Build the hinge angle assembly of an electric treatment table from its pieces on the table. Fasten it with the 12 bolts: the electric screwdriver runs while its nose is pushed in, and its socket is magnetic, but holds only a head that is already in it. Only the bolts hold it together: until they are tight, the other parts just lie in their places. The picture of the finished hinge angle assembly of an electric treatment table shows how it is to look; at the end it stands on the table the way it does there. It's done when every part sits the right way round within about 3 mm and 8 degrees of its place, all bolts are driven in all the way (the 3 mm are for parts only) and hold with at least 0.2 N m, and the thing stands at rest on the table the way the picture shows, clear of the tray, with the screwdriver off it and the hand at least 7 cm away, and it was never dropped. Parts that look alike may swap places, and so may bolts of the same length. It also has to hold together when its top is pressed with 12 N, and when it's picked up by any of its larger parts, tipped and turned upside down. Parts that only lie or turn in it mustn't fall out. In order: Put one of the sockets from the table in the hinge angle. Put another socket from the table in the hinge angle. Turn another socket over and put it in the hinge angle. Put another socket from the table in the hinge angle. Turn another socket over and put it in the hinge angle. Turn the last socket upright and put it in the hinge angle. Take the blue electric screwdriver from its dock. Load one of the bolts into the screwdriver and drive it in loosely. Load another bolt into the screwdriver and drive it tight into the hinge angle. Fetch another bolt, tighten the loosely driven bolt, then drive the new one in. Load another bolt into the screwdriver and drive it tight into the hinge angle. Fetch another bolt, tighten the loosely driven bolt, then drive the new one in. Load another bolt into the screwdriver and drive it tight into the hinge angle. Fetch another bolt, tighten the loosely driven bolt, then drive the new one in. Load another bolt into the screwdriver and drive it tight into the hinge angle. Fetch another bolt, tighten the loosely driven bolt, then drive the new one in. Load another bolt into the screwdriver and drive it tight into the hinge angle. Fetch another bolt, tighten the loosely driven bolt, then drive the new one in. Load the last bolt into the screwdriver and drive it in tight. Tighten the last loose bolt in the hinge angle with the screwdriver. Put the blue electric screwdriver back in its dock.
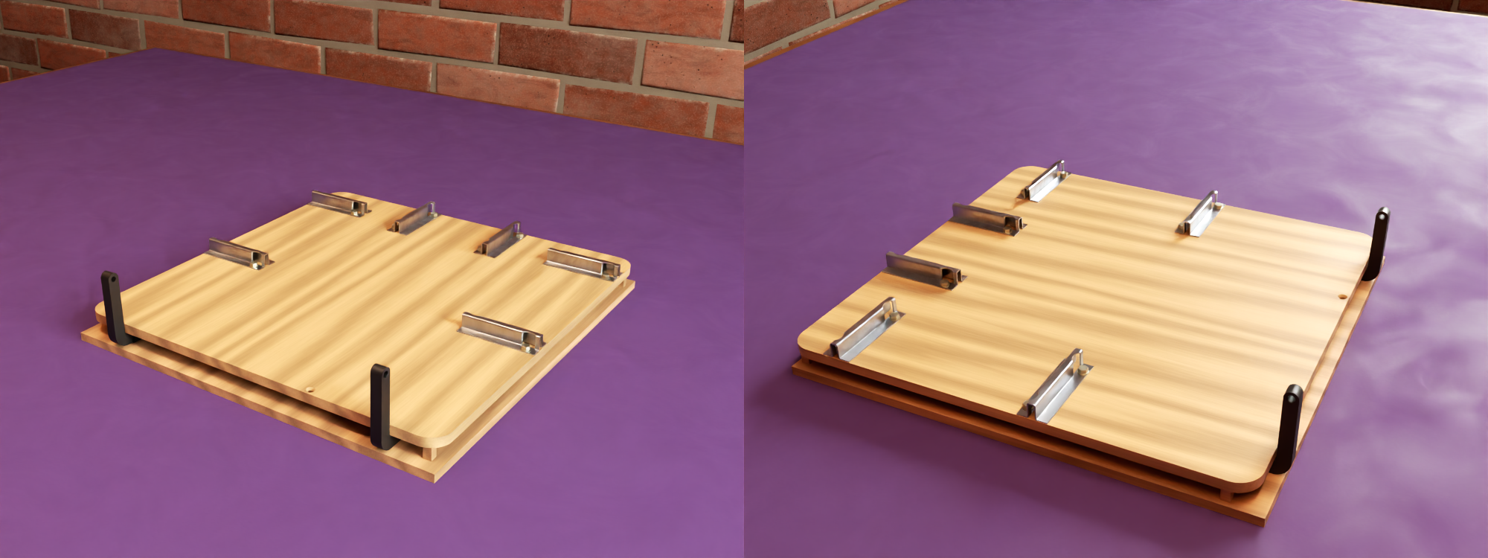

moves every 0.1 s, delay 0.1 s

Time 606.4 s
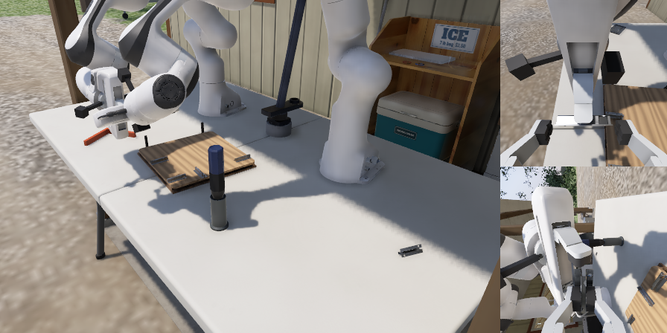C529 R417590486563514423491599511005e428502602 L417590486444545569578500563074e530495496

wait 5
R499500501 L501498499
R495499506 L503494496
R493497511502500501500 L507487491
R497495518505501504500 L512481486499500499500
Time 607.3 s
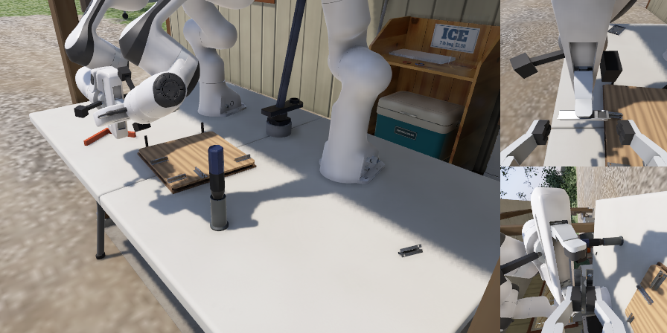C529 R416590487563514423491599511005e428502602 L418588485444545569578499563074e530495496

R506494521509500507500 L518478481498500499503
R513494521513500511500 L526480475496500498500
R518495520515500512500 L533486470495500496500
R522494519515500513500 L539491467493500495496
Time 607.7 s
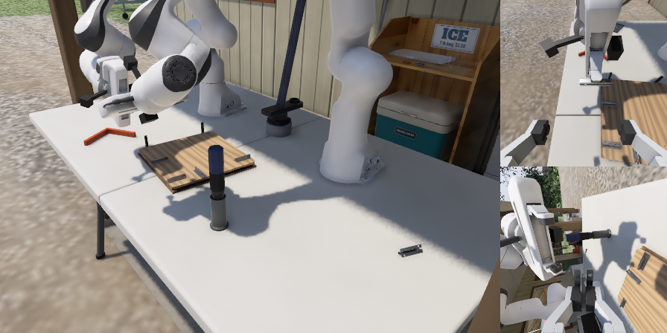C529 R419588496560532426481595525005e434495609 L427580476445549567577500563077e538490495

R521495519515500513500 L542495467491500495500
R522494518515500513500 L543497465491500495500
R521494519515500513500 L543498467491501494500
R522496520515500513500 L544498466491501494500
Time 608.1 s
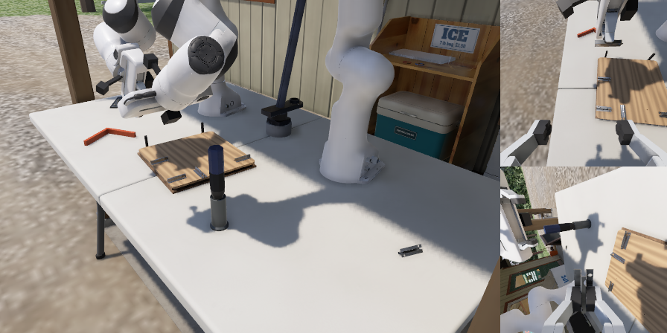C529 R428585504551556435466583545005e446487618 L444578462448560561577503564072e550486494

R522498520515501513500 L546498468491501494500
R525503521515501512500 L548500470491501494500
R526506523515500512500 L548500472491501494500
R528512525516500512500 L549499473491501494500
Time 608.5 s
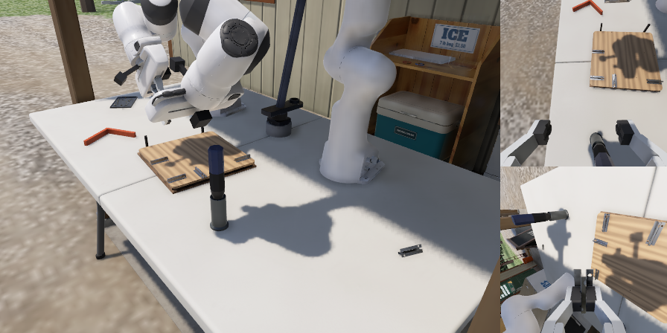C529 R437585513539577450453564561005e455483627 L463578449454571553578505562072e561483495

R531517526516501512500 L550499475491502494500
R533523528515501512500 L550500476491502494500
R533527529514501512500 L550502476492502493500
R532531530514501511500 L551505477492502493500
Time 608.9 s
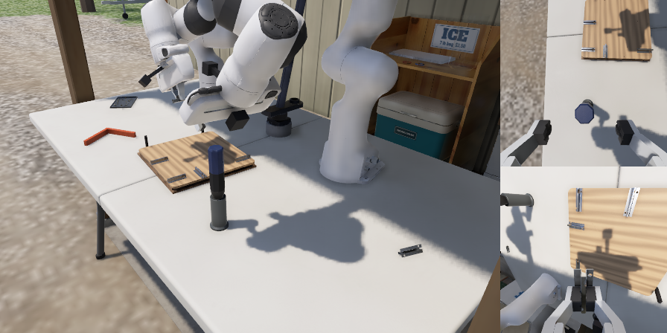C529 R451595526522593471445537575005e462482633 L487578437461582543580506560072e574481497

R531532529513501510500 L551508479492503494500
R530534528511501508500 L551512481492503494500
R530535527510501507500 L550517481492503494500e515501503
R528536526509501506500 L549522483493503494500
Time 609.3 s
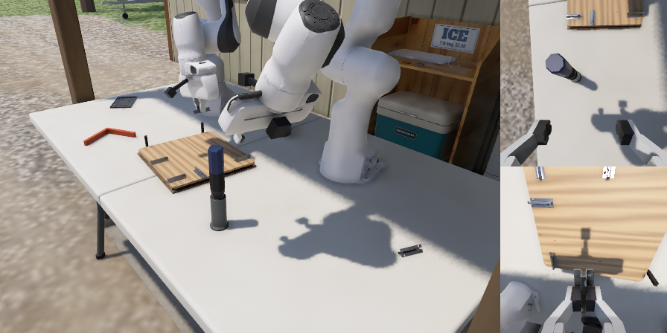C529 R463607536511598485443518580005e463482631 L505581429468588536582507556072e580481499

R526534524508501506500 L548525486493503494500
R521531521507502505500 L545528488493503494500
R517525516506501504500 L543531488494503495500
R511518510504500502500 L542535489494503495500
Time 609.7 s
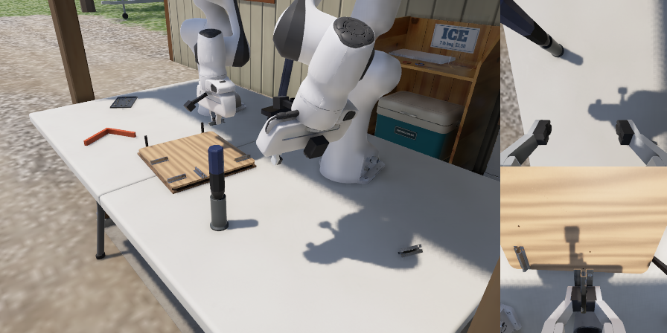C529 R473620545502600497444504583005e461484624 L524592423476593528585506552072e584482500

R507511506503500501500 L542537491494503495500
R504505503 L541538493495503495500
L541538493495504495500
L542537493494504495500
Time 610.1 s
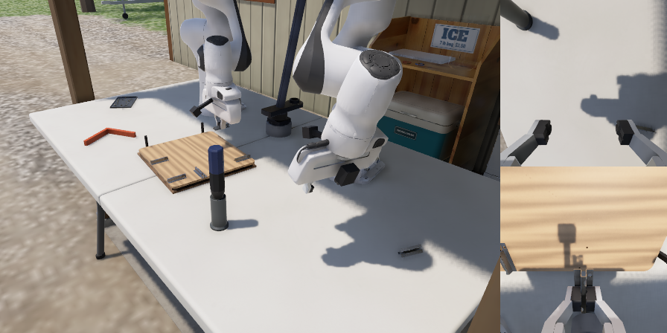C529 R476624548500600500444500583005e460486619 L541607419483596522588505548072e580482496

L543536493494504495500
L545534494494504495500
L547532494494504495500
L548529494493504495500
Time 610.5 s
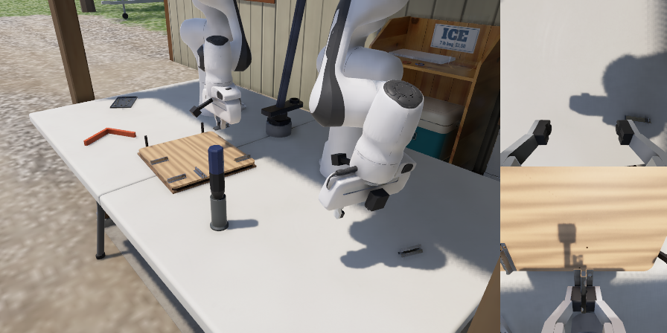C529 R475624548500600500444500583005e460486619 L559621416489598515591503541072e572483487

L549526495493505495500
L550523496493505495500
L549520498493505495500
L543515499494505495500
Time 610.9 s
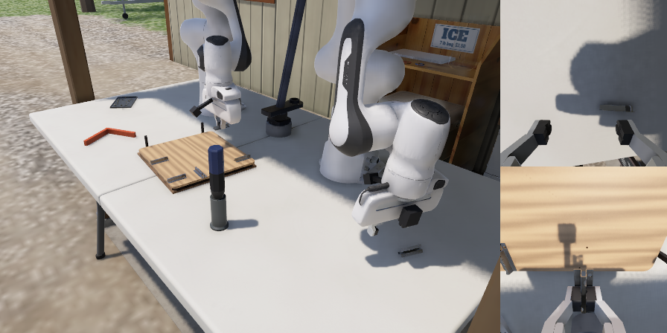C529 R475624548500600500444500583005e460486619 L580631414495600507594502535072e564487477

L535510499495504496500
L525507499497502497500
L516505500498501498500
L508502500
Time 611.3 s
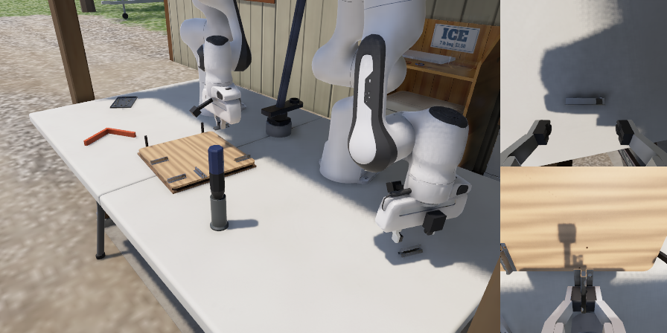C529 R475624548500600500444500583005e460486619 L593635414500600500596500529072e565491469

hold
hold
hold
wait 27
R500502500 L499502500
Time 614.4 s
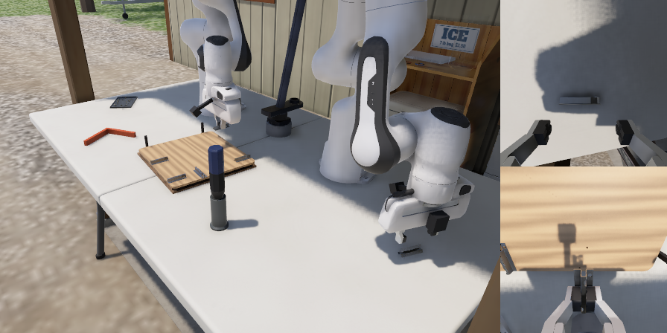C529 R475624548500600500444500583005e460486619 L594636414500600500596500529072e565491469

R499508500 L498506500
R499516500 L498511499e503506489
R500525500 L498515499500499500500
R501528500 L498517500e508510483
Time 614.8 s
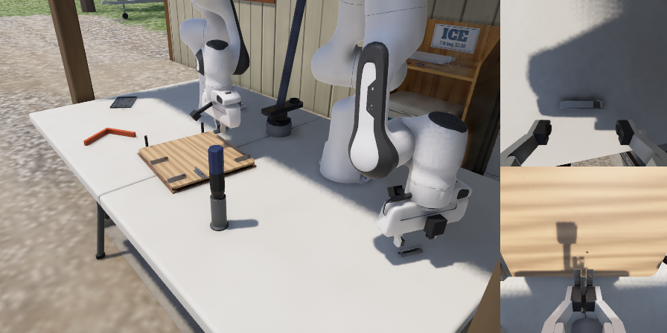C529 R475629548500600501444499583005e458487615 L593639414501600500595499530072e565492466

R501525500 L498515500
R501518499 L500512500
R500512500 L500509500e508506491
R500508500 L500507500
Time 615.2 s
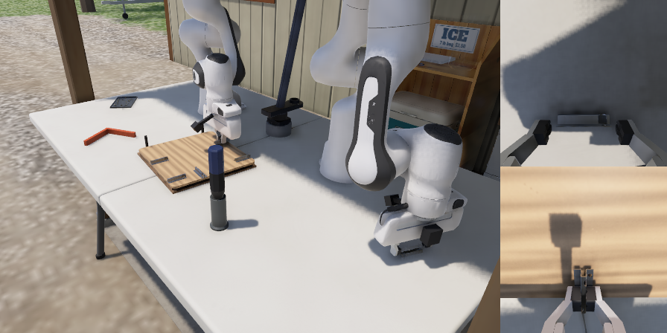C529 R476638547500600501444500583005e456493605 L593645414501600500595499530072e567496460

R500505500 L500503499
R500503500
L500500500
hold
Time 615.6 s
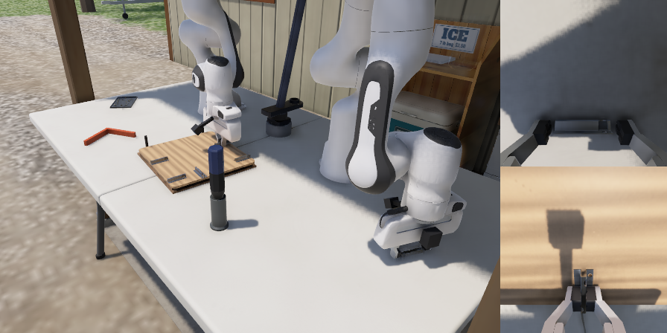C529 R475640547500600500444500583005e456494602 L593646414500600500595500530072e569497458

hold
L500500500500499500460
L500500500500499500460
L500500500500500500460
hold
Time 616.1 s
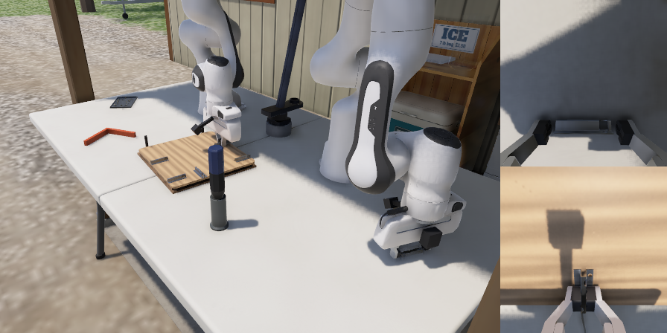C529 R475640547500600500444500583005e456494602 L593646414500600500595500531072e569497458

hold
hold
hold
L500500500500500500460
L500500500500500500490
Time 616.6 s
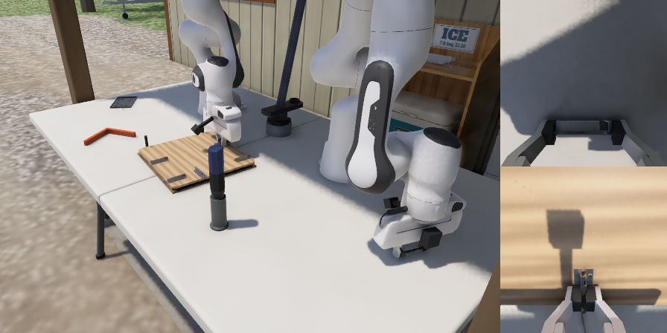C529 R475640547500600500444500583005e456494602 L593646414500600500595500531057e569497458

L500500500500500500490
L500500500500500500490
hold
hold
hold
hold
hold
hold
hold
hold
hold
hold
hold
hold
hold
hold
hold
hold
hold
hold
hold
hold
hold
R501501500
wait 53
R500501501500501500514 L500498500
L500492500e503494509
L498484501
L491473504502500501500
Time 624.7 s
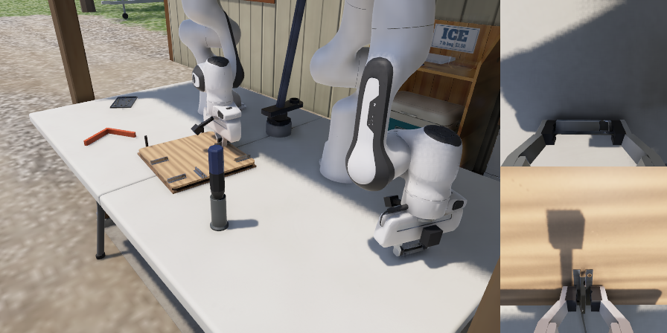C529 R476640548500600500445500584019e456494602 L593644414501600500595499531057e569496460

L481465507505500502500
L471462512508500503500
R500498499 L464464517510500503500
R500492500 L461464518511499504500
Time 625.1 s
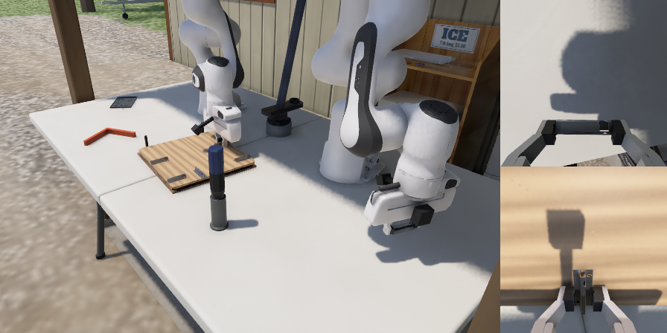C529 R476640548500600500445500584019e456494602 L584630417498600508595500531057e569487476

R499485499 L461464518512499504500
R495475497500498499500 L462463517512500505500
R489467494499497499504 L462463517512500505500
R477465488498496498500 L462463516511499505500
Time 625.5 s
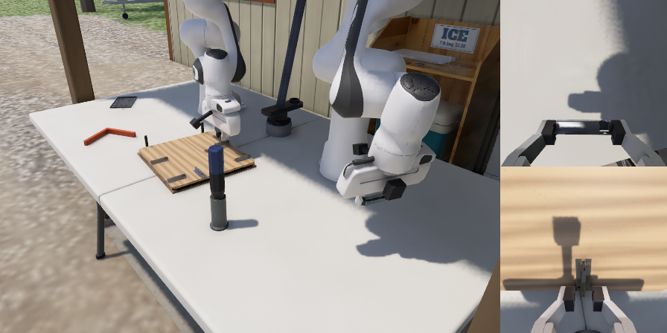C529 R474632547501600500444500583019e456491608 L568615425493597523595499532057e580482495

R467468483497494497500 L461463517511499504500
R461470479497493497500 L461464517512500505500
R461470478497492497497 L461464516512500505500
R460470478496493497500 L461465517512500505500e501500508
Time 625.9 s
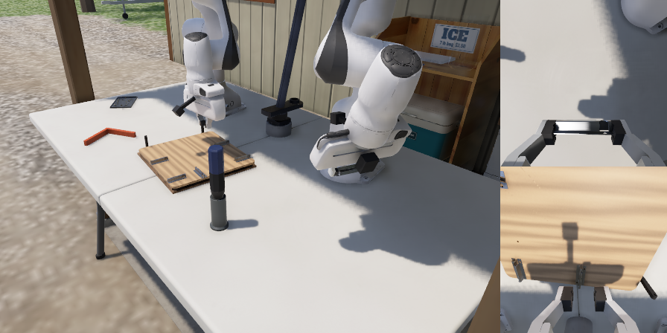C529 R461619540505600496436507577023e456486620 L552601433488592537594499533057e586482505

R460470479495493496500 L460465517512499505500
R460471479494494495500 L458467517511498505500
R460472478493494493500 L456468517511498505500
R460472478492495491500 L455471518511498505500
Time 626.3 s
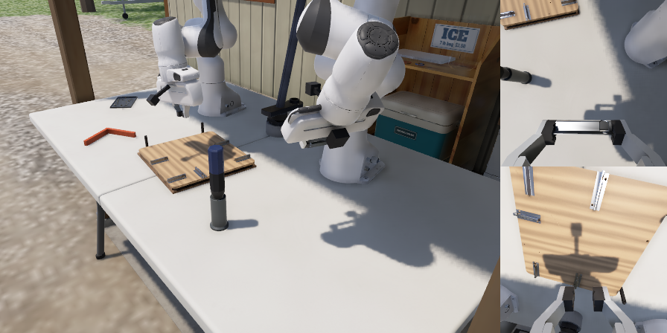C529 R444607531513598488430517569020e456484625 L536587440482585550594499535057e587482508

R461472479490496489500 L454474519510498505500
R463472479489497488500 L452477520510497505500
R463473479488498487500 L451479520509496505500
R466474480488498486500 L451482520509496505500
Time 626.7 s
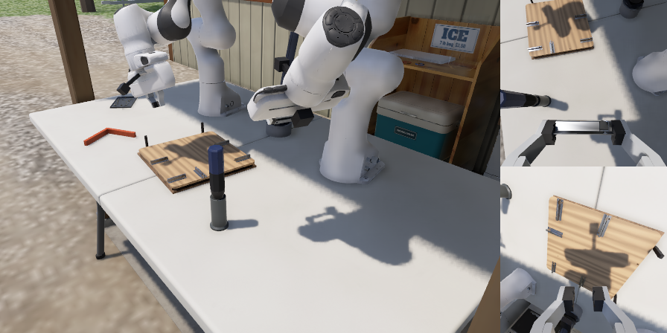C529 R428595522529592475430538560020e452484625 L517576448476576561592499538057e586482508

R468476482488499485500 L450485521508495505500
R471477483488499485500 L449488521508495505500
R472478484488500485500 L449490521507494505500
R472479485488500485500 L448491521507494504500
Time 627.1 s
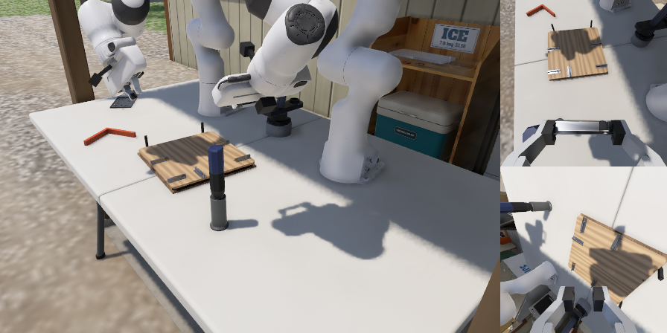C529 R415585514548578461439562550020e445486623 L497570457468567567590499544057e583481505

R472479485488499484500 L447493521506493504500
R472479485488499484500 L447497521506493504500
R473480485488500485500 L448499521505493505500
R478482485489500486500 L447501521505493505500
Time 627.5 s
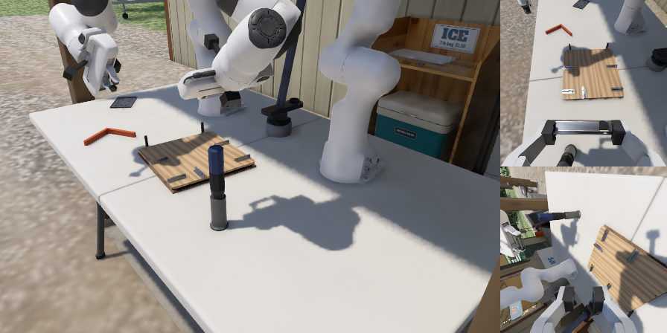C529 R403576508563558449454581536020e435489620 L476568467460560569586498551057e576481503

R485487484491500488500 L447503520504492504500
R500499484495500492500 L448506520504492503500
R513508484 L448507521503492504500
R517510487 L448509521503491504500
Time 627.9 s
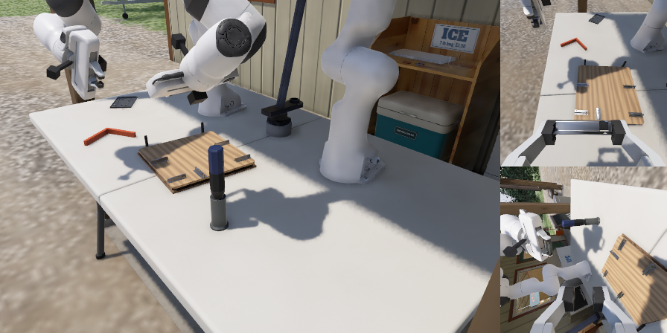C529 R399572502570543443466590527020e426494617 L455569475451554568580498559057e567482500

R512507492 L448510521502491503500
R506504497 L449512520502491503500
L449513520502491503500
L451515519502491503500
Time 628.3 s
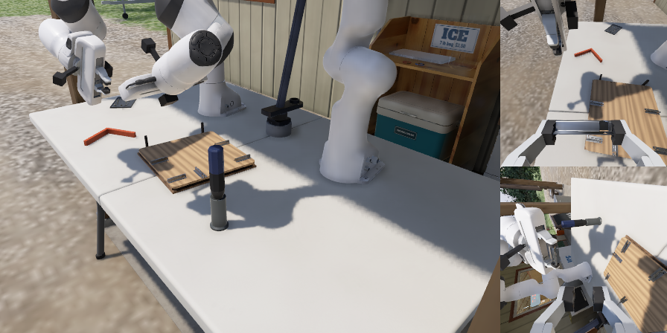C529 R404575499571543443467590527020e426495615 L434573484441550564573499568057e554484499

L453515518502492503500
L460513516501492502500
L467510513501493502500
L477506509501495502500
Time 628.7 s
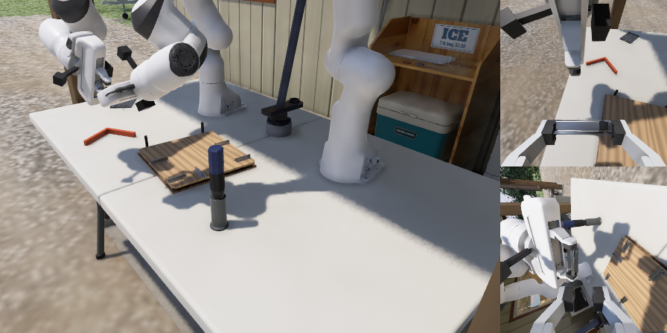C529 R404575499570543443467590527020e426495615 L416578491434547559566499575057e541489498

L485506505
hold
L497502501500499500500
hold
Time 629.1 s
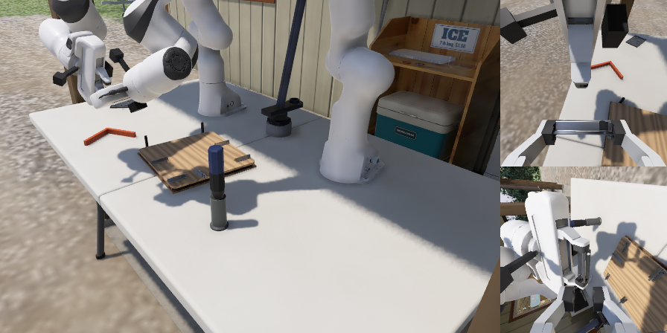C529 R404575499570543443467590527020e426495615 L411580494431545557563499577057e536491498

hold
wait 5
R503502497
R508505493
R514508490501501500500
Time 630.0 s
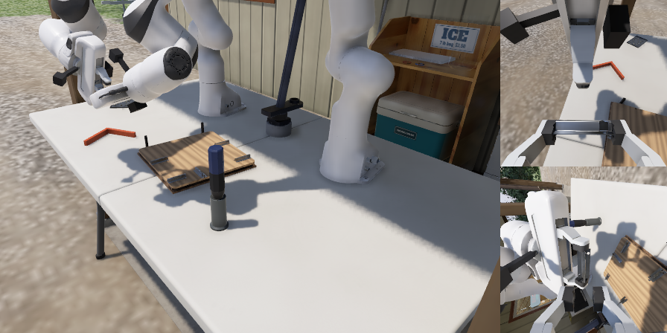C529 R404575498570543443467590527020e426495615 L410580493431545556563499578057e536491498

R517510488
R516509489e505502491
R511507492
R505503495
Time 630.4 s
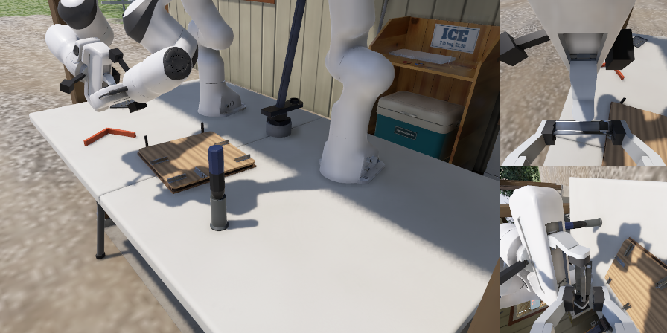C529 R410579494570543443467590528020e427496612 L410580493431546556563499578057e536491498

hold
hold
R501500500500500500480
hold
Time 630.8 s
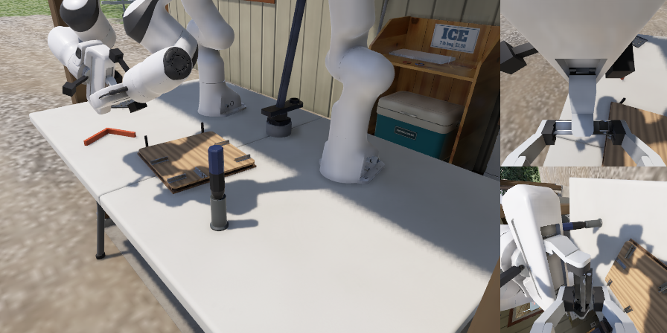C529 R411580492570543443467590528020e427497611 L410580493431545556563499578057e536491498

hold
hold
hold
hold
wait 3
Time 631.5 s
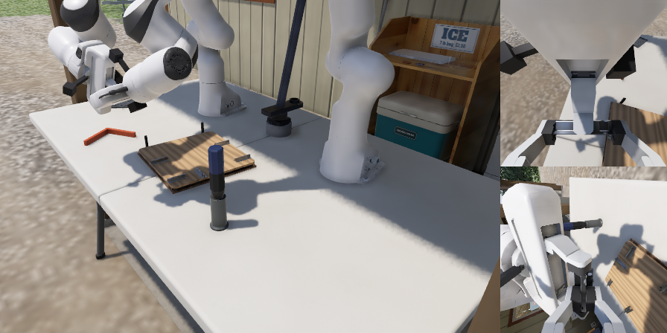C529 R411580492570543443467590528005e427497611 L410580493431545556563499578057e536491498

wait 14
L500500500500500500517
hold
hold
hold
hold
hold
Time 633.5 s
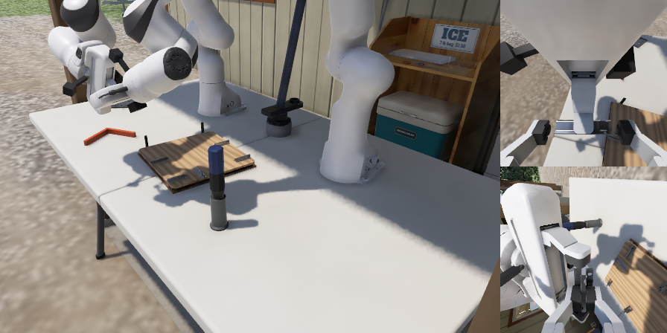C529 R411580492570543443467590528005e427497611 L410580493431545556563499578074e536491498

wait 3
R497498503 L502496499
R493495506 L506491496
R495497509502497502500 L511484491
R504503511504493505500 L518480486499499498488
R515509509505489508500 L525481481496497495500
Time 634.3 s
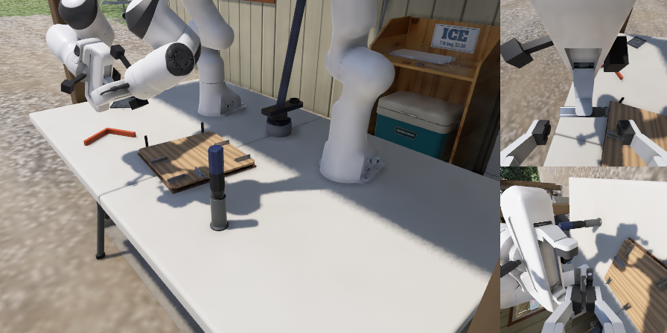C529 R410579495570545444466589529005e428496612 L413577492431545556563499578074e539489498

R523514507506487510500 L530488476493495491500
R528518505507486510500 L533499473492493488500
R529519505506486511500 L534504473491491487500
R528518505505486511500 L534507474491491485500
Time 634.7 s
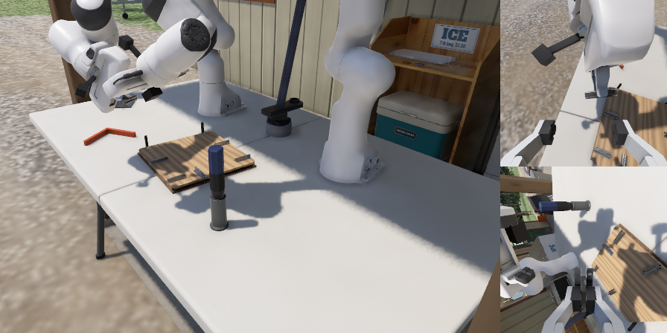C529 R418584498572558461450582528005e430496611 L424572482433557547557499582062e551485500

R528517505504486512500 L534508475491491484500
R528518506504486512500 L534509474491491484500
R529519505504486512500 L535509474491491484500
R528519505503486512500 L535509474492491484500
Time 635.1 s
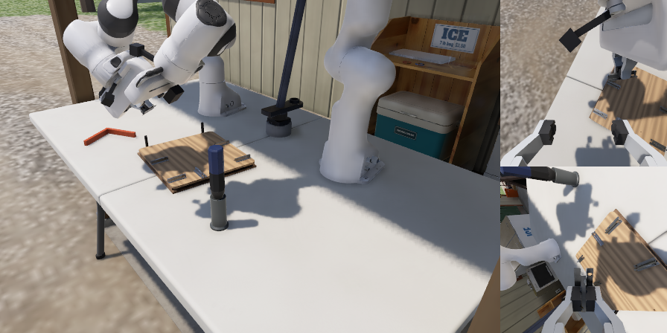C529 R430592500567571480432570521005e434496608 L439575471442575531546499589062e560482502

R529519505502486512500 L535509474493491483500
R528518505501486512500 L534508474494491483500
R528518505501486512500 L535508474494491483500
R527517505500486513500 L535508475495491483500
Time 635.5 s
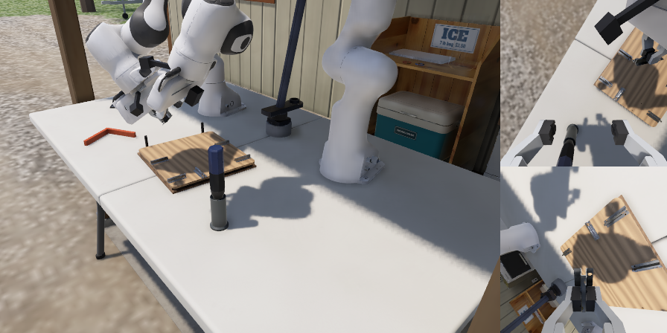C529 R442600502557582495418557508005e438496604 L453578460458589516533499594062e566481503

R527517504499486513500 L535508475495491483500
R527517504499486512500 L535508475496492483500
R527518505499487512500 L535508476496492483500
R527518505498487512500 L531506478497492484500
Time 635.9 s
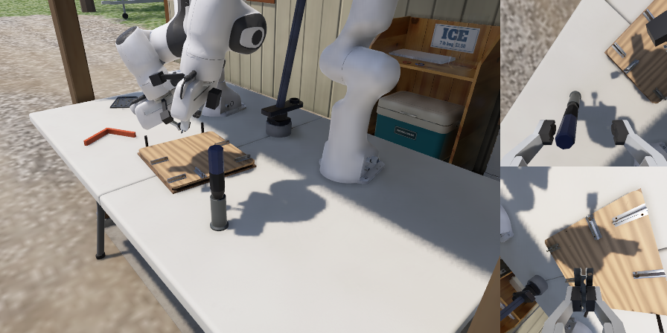C529 R453607504541591505409541489005e443496602 L467581450478597505521499598062e569481504

R528518505497486512500 L526506481498493486500
R527518504496486512500 L520505486499495490500
R528518504495486512500 L514503490499497493500
R527518503495487511500 L507501495
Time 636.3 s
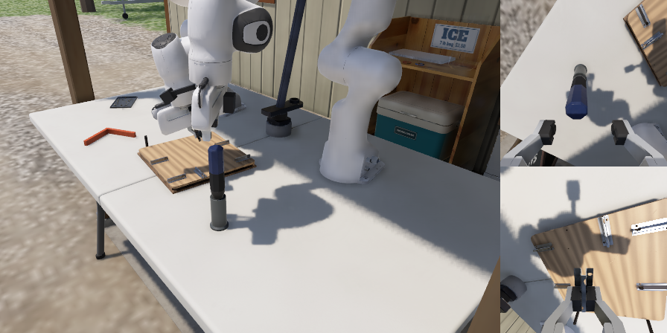C529 R464614506523597508408524470005e449497599 L479584442496600501511500599062e569481503

R527517503495487510500 L502501498500500498500
R524514503495488509500
R520512503495490508500
R514509503496493505500
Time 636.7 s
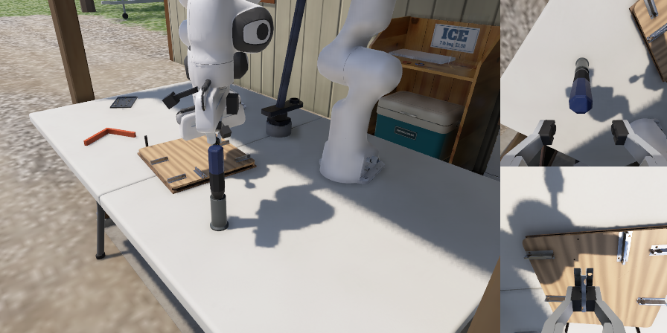C529 R475621507507600504413508452005e455498596 L481584440500600501510499600062e568481503

R510507502498495503500
R505503500499497502500
hold
hold
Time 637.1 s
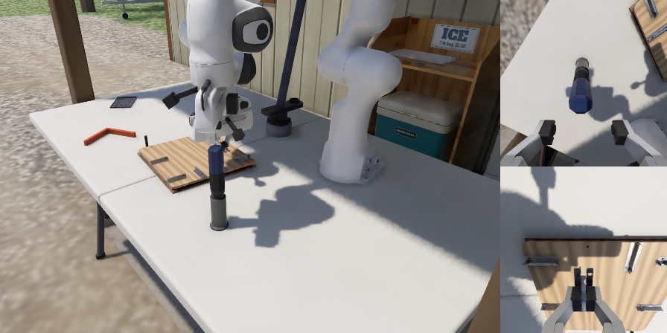C529 R480624507500600501417501444005e458499595 L480584440500600500510500600062e568481503

hold
hold
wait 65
R500501500
R500506500 L501505499
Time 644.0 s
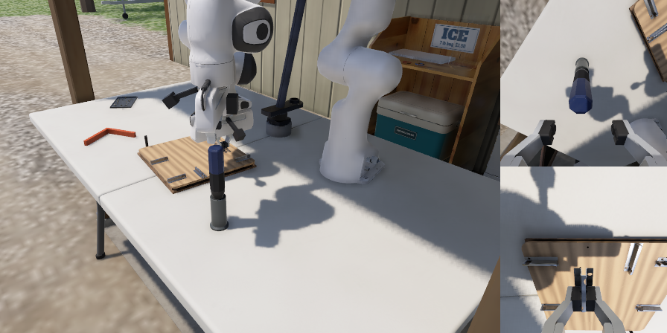C529 R480624507500600500417500444005e458499595 L480584440500600500510500600062e568481503

R500512500 L501511498
R500521500 L501521498
R500526500 L500526498
R500526500 L501528498
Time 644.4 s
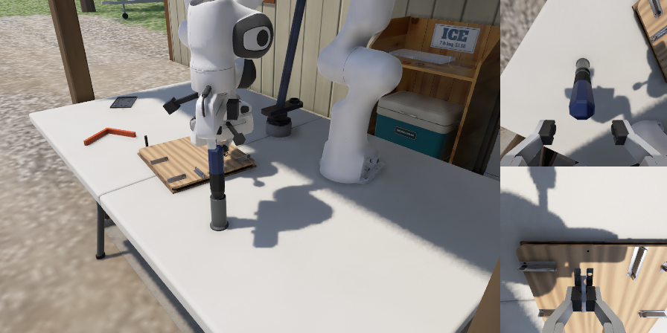C529 R480629507500600501417501445005e458502592 L481588440500600500510500600062e566481501

R500520500 L500524499
R500514500 L500519500
R500510500 L500514500500500500460
R500506500 L500507500500500500460
